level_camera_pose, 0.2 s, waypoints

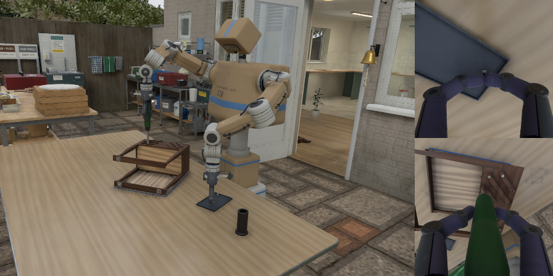R -290 356 1554, 1 100 1, 16 -1 99, 23, tips 0 -19 145, 0 20 146. L 38 631 1205, 0 100 -3, -1 -3 -100, 0, tips 0 7 129, 0 -6 129. Base. Camera 654, 1 28 96, 100 -4 0
R427589638501600501516499599023t500500500i500500500 L509658551500600497499497400000t500500500i500500500 B500500500

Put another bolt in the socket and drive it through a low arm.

R427589638501600501516499599008t500527487i500461477 L510658551500600497500497400000t500490493i500516489 B500500499
